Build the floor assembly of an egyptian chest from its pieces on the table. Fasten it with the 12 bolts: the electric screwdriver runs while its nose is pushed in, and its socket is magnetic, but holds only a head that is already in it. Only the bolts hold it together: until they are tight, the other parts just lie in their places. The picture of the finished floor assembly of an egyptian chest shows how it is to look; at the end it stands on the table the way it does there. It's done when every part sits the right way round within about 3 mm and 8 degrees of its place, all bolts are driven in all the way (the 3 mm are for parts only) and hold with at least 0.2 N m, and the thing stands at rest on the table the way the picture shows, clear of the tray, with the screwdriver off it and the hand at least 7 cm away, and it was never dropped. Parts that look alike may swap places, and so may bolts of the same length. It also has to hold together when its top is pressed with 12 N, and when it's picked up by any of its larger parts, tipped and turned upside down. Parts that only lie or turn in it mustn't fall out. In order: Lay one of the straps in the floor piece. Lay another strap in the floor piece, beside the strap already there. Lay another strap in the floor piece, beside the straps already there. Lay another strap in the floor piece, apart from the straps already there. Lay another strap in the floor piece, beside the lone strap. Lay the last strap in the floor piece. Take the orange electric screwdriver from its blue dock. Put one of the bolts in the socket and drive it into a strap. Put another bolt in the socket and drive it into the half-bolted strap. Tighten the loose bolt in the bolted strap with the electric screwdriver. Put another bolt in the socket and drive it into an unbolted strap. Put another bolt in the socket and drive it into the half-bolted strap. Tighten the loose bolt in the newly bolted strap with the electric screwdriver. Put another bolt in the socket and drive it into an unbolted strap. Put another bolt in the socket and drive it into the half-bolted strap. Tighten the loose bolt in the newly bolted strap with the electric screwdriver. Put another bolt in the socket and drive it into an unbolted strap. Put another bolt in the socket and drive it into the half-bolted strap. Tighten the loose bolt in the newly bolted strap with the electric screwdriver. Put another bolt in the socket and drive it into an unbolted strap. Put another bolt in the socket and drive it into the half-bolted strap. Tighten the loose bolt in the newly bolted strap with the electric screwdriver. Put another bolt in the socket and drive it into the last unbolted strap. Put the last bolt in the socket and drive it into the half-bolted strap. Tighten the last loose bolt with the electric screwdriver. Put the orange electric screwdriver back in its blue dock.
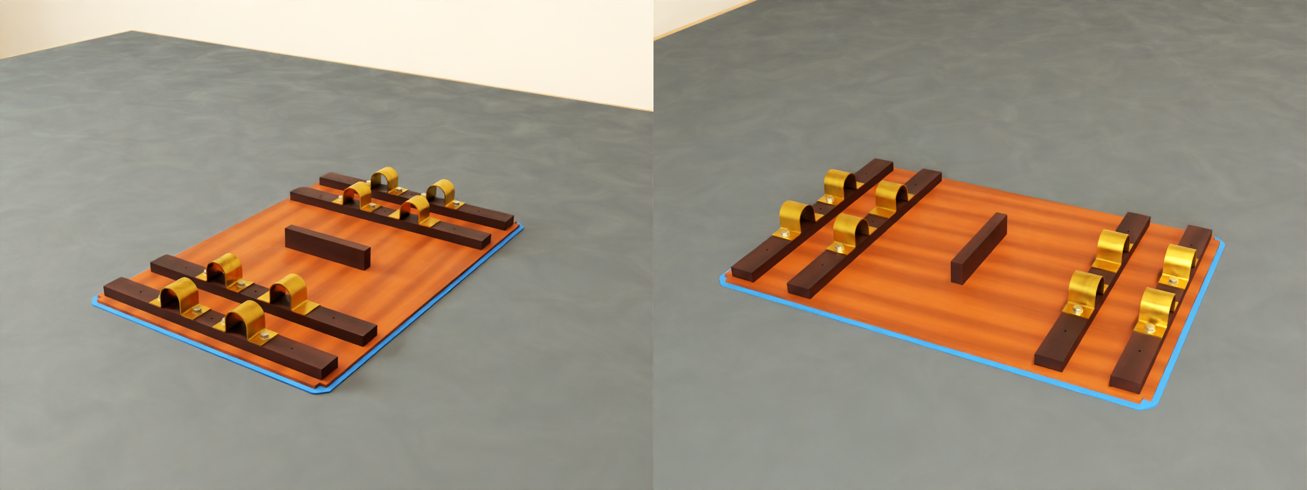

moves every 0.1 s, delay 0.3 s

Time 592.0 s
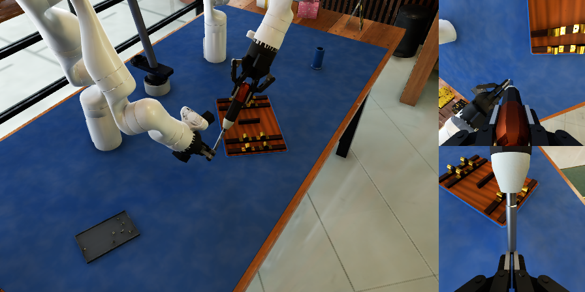C544 R493684440546578543567500426002e421552416 L514648459459584464591542495030e514552554

L502498500500500500500
hold
hold
L500499501
L500497501
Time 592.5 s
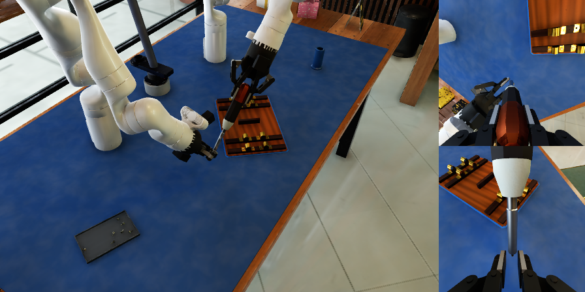C544 R493684440546578543567500426016e421552416 L514648459459584464591542494030e514552554

L501495502
L503493503499501500500
R499499499 L506491504499503498500
R497497497 L507489506498506496500e497497503
R493494494499500501500 L508488507497511493500
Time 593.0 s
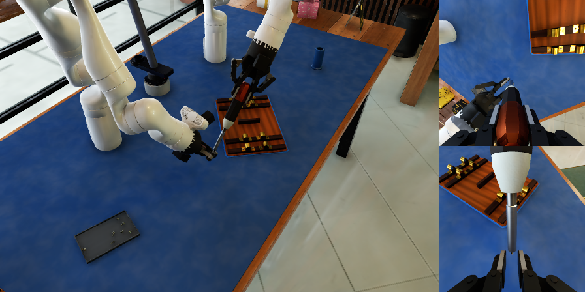C544 R493684440546578543567500426016e421552416 L514647460459584464591542494030e514552554

R487493490497499503492 L509489508496517490500
R480494484494499506500 L510491509496522486500
R474496479492499508500 L510494510496526484500
R468499475489499511500 L509495510496529484500
R464502472488499513500 L509496511496530484500
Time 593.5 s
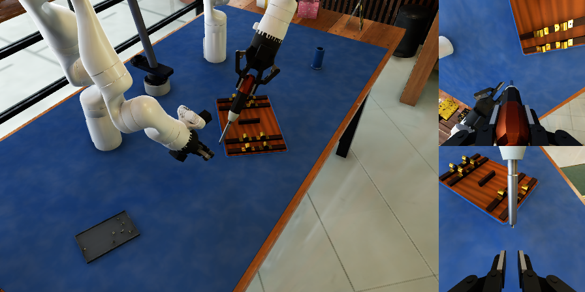C544 R490682437545579541568500426016e420549419 L518643463462587468592532478030e513551556

R462504471487499513500 L510498510497530484500
R462506470486499514500 L509500509498530485500
R462507472486498515500 L508502508500529487500
R462507472486498515500 L509504508500528488500
R462508471486499515500e519497517 L509505508501528489500
